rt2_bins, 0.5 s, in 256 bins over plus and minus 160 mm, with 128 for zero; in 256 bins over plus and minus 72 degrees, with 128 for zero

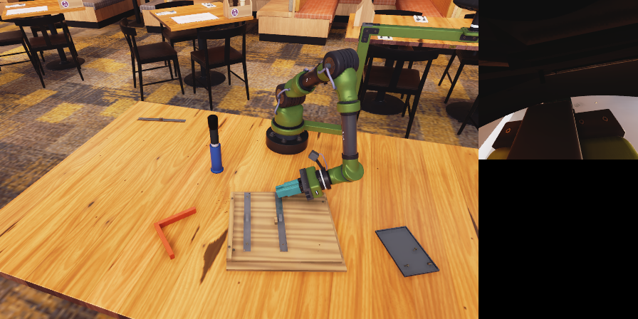R 338 47 45, 27 -89 -37, 96 29 0, 6. Camera 1059 164 720, -75 -26 -60, -31 95 -2

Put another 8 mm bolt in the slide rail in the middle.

0 128 128 124 128 128 128 255
